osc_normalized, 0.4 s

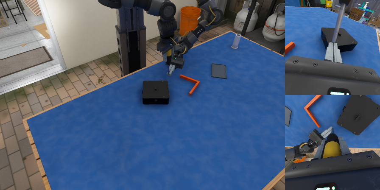R 467 42 228, -16 17 -97, 33 -92 -21, 36. L 434 75 81, 69 -69 -24, -71 -71 0, 1. Base. Camera 1326 -392 873, -68 22 -70, 33 94 -2

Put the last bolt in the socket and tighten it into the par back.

[0.007, -0.004, 0.029, -0.003, 0.013, -0.005, 1.00, 0.000, 0.000, 0.000, 0.000, 0.000, 0.000, 1.00, 0.000, 0.000, 0.000]
